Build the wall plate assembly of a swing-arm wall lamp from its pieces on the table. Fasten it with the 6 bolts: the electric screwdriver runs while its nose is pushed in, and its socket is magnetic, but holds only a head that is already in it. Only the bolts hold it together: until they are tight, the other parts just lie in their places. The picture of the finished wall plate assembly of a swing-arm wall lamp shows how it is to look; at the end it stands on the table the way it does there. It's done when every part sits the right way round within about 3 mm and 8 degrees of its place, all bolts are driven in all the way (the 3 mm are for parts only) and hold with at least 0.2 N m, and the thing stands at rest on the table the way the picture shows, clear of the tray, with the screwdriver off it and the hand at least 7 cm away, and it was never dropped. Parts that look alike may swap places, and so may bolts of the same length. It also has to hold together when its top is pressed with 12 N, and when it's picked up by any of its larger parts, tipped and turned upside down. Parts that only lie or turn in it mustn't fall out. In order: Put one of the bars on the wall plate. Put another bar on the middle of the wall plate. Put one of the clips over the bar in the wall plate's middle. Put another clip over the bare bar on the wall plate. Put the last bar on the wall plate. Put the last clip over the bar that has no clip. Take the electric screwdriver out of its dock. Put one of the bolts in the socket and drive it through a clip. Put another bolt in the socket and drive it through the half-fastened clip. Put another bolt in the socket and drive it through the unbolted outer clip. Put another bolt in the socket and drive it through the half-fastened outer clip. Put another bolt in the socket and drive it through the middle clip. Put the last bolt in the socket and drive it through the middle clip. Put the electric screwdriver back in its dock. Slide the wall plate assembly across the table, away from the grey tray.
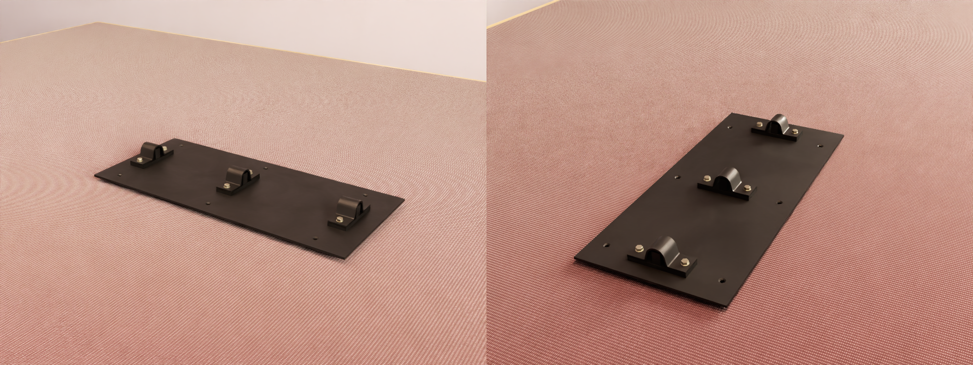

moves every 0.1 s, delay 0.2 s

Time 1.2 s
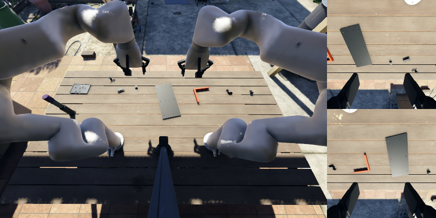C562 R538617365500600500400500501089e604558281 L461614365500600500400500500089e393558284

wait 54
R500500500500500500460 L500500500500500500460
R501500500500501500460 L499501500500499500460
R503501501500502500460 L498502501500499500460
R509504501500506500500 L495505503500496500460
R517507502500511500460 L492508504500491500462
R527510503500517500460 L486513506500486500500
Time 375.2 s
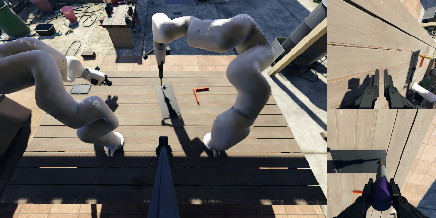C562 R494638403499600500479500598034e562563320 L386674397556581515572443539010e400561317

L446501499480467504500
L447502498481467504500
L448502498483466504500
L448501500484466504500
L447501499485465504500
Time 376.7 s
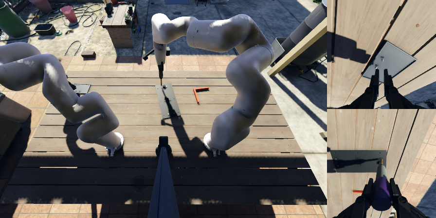C562 R494638402499600500479500598034e562563320 L319684394521597512450500587010e384576333

hold
hold
hold
L500500500
hold
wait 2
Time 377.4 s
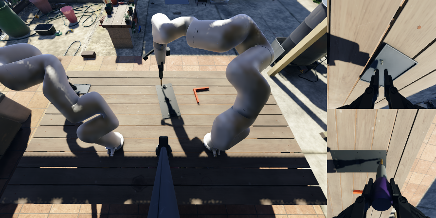C562 R494638402499600500479500598034e562563320 L319685394521597512450500587010e384576333

hold
hold
hold
hold
hold
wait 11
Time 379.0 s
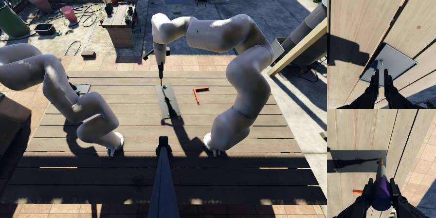C562 R494638402499600500479500598034e562563320 L319685394521597512450500587010e384576333

hold
hold
hold
hold
hold
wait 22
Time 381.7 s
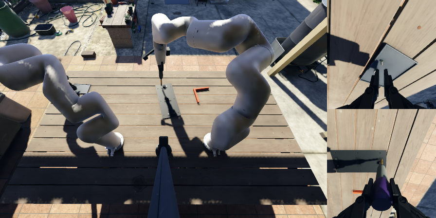C562 R494638402499600500479500598034e562563320 L319685394521597512450500587010e384576333

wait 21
L500500500500500500503
L501500500
R500500500 L502500500500502501500
R500502499 L504500500499505503497
R500503499 L506500500499509505500
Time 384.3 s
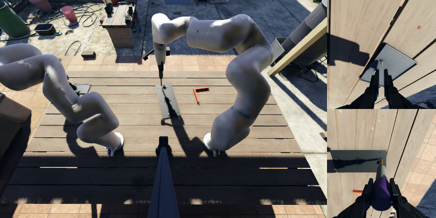C562 R494638402499600500479500598034e562563320 L320685394521597512451500587013e384576333

R500503500 L509500500499512507500
R500502500 L510501498498512507500
R500503500 L512501499498513507500
R500502500 L511501498497513507500
R500501500 L510500499497513506500
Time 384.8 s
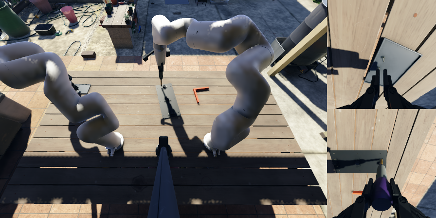C562 R494640402499600500479500598034e562563320 L324685394512599506468498595007e390573332

L509500499497512506500
R500499500 L505501498498507504500
L503500500499504502500
L501500499499502501500
L501500501
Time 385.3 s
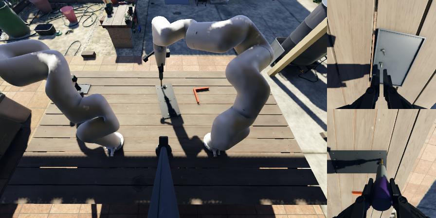C562 R494641402499600500479500598034e562563320 L328686393503600501488500599007e394571332

R500499500
hold
hold
hold
hold
hold
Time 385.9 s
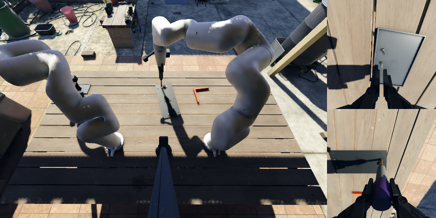C562 R494641402499600500479500598034e562563320 L328686393502600500489500599007e394571332

hold
hold
hold
hold
hold
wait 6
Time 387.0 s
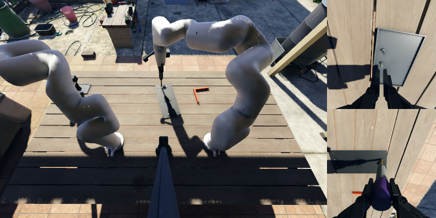C562 R494641402499600500479500598034e562563320 L328686393502600500489500599007e394571332

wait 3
L500501500
L500502501
L500505501500499500500
L500508500500497500500
R499500500 L500509499
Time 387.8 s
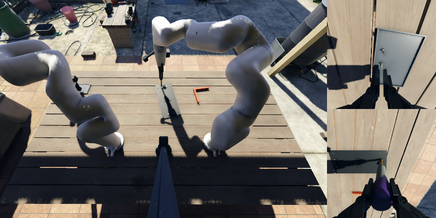C562 R494641402499600500479500598034e562563320 L328687394502600500488500599007e394571332

R499501500 L500507499
R500502499 L500505500
R500502500 L500504500
R500503500 L500502501
R500505500 L500501501
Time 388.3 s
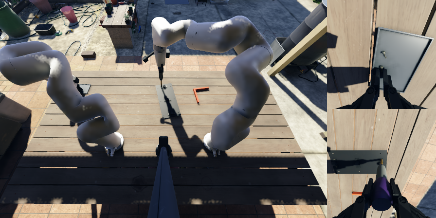C562 R494642402499600500479500598034e562563320 L329690393502600500486500599007e393573334

R501506499
R501507499 L500501500
L500501500
R500506499 L500502500
R500506499 L500501500500499500493
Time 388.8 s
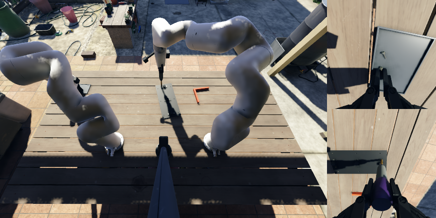C562 R494643402499600500479500598034e562563320 L329691394502600500486500599007e393573334

hold
L501501499500500500500
R501506499 L501498499
L500501499
hold
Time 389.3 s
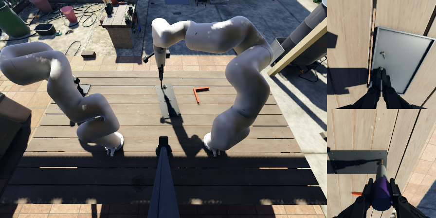C562 R494643402499600500479500598034e562563320 L329691394502600500486500599002e393573334

hold
L501501500
hold
hold
R500506499
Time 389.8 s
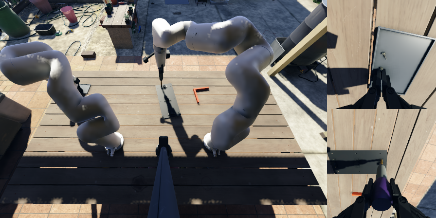C562 R494643402499600500479500598034e562563320 L328691394502600500486500599002e393573334

hold
R501506499
R501506499
hold
hold
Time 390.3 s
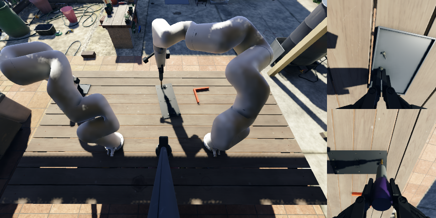C562 R494643402499600500479500598034e562563320 L329691394502600500486500599002e393573334

R500506499
hold
hold
R501506499
hold
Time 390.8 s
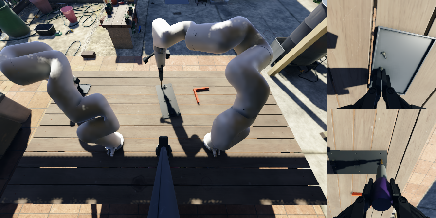C562 R494643402499600500479500598034e562563321 L329691394502600500486500599002e393573334

R500506499
R500506499
hold
L500501500
R501506499
